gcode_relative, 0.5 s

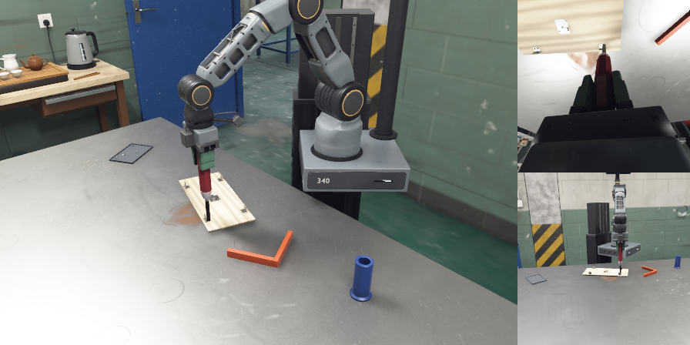R 288 -371 954, -2 3 -100, 83 55 0, 29. Base. Camera 1337 -185 1477, -88 -4 -47, -3 100 -2

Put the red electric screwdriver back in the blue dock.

G91 G1 X0.0 Y-1.0 Z11.8 A0.0 B0.0 C0.0 S0.0
